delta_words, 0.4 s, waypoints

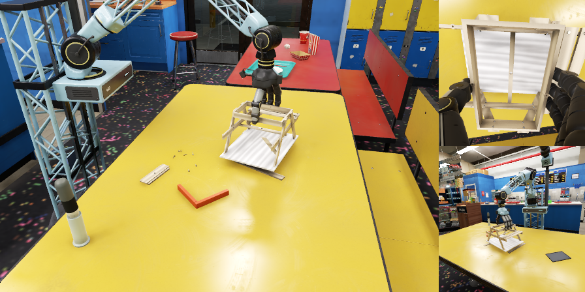R 167 536 1225, 0 100 0, 48 0 88, 128, tips 0 -79 176, 30 73 178, 0 73 178, -30 73 178. Base. Camera 729, 0 49 87, 100 1 0

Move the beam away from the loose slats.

R left 90 up 4 away 121 ccw 10 close 15t500509502i500495501m500495501r500493501 B500500500
